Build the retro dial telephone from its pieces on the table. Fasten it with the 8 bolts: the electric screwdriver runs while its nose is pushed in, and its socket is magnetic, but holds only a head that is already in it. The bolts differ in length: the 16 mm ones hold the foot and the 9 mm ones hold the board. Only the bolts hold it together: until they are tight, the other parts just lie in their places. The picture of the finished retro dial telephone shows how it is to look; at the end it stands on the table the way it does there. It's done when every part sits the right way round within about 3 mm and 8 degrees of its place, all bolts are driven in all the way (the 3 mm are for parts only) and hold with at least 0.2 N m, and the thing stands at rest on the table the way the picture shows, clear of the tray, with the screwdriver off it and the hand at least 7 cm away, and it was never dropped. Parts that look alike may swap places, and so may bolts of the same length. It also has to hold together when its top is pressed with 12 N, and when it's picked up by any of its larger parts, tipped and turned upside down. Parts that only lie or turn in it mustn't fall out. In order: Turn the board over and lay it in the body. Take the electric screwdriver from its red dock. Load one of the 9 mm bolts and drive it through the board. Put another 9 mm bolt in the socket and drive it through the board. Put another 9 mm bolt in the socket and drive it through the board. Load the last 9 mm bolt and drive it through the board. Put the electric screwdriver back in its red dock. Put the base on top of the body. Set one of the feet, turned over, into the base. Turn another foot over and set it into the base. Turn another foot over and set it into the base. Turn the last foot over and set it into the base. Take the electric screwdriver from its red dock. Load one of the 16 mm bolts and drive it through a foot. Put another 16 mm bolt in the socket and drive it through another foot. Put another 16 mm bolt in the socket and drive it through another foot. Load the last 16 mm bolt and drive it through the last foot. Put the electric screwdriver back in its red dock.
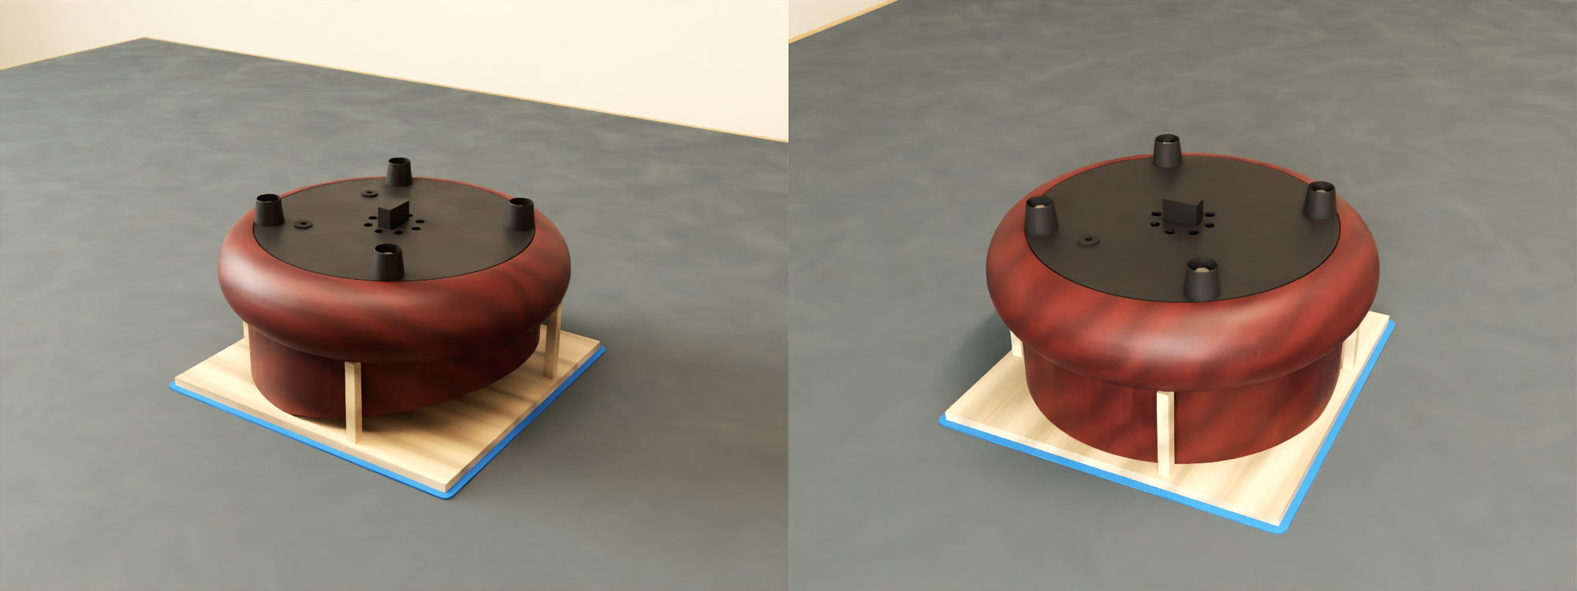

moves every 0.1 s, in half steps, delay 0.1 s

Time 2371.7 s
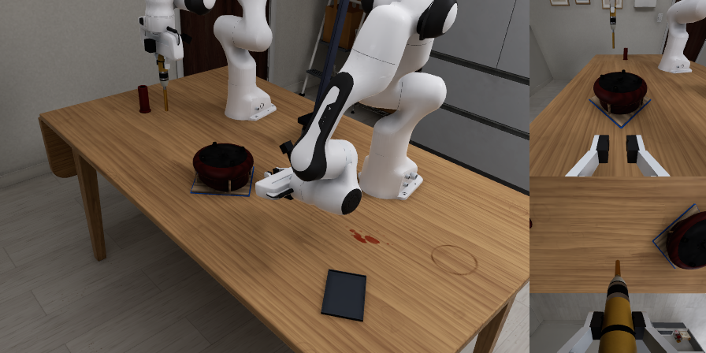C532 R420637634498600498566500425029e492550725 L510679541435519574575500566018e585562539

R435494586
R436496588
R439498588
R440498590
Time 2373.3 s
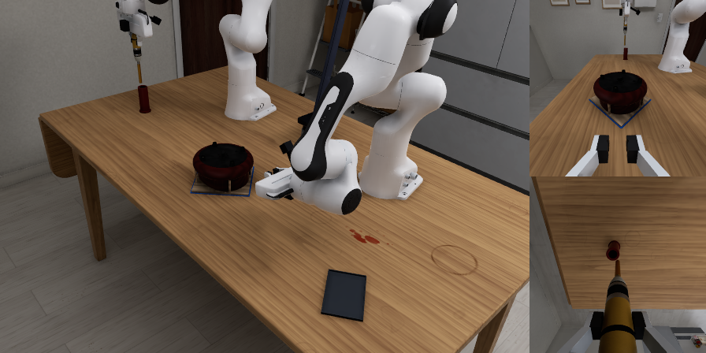C532 R383644712497600498566500425029e494552733 L510679541435519574575500566018e585562539

R501554504
R498554501
R499556498
R499556498
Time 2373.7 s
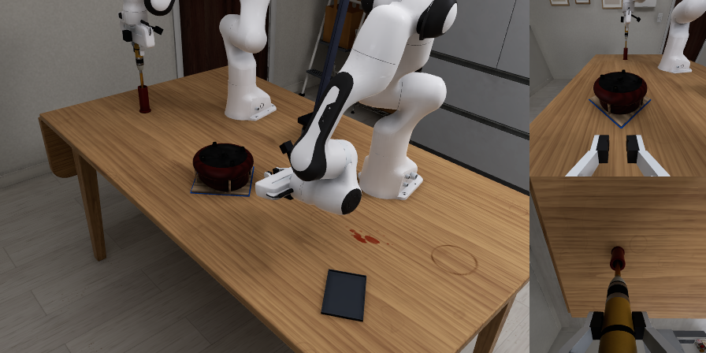C532 R383655715497600499566501425029e489551731 L509679541435519574575500566018e585562539

R500554500
R501552502
R500548500
R500540500
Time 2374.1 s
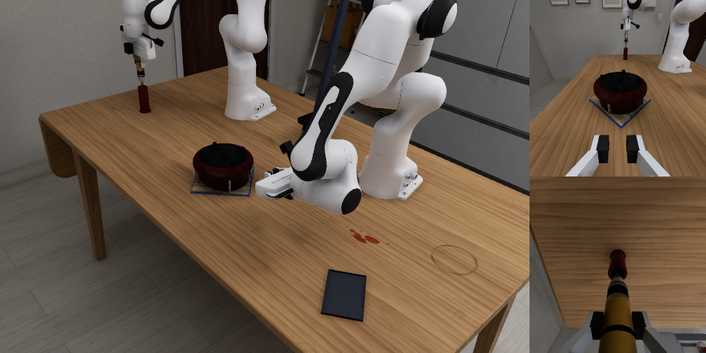C532 R383667715497600499566501425029e480550727 L510679541435519574575500566018e585562539

R500522500
hold
hold
R500498500
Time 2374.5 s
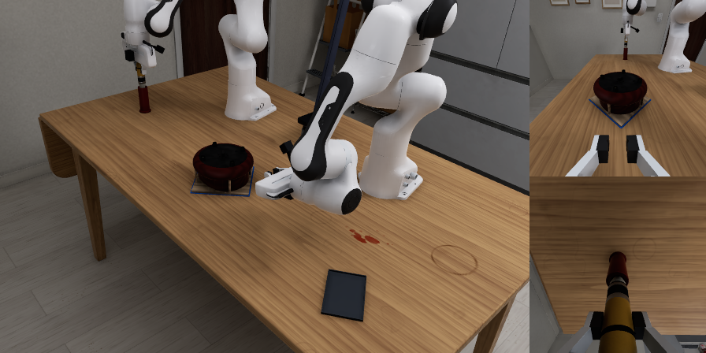C532 R383672714497600499566501425029e476550724 L510679541435519574575500566018e585562539

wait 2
R500500500
R500504500
R500506500
R502504499
R500504500
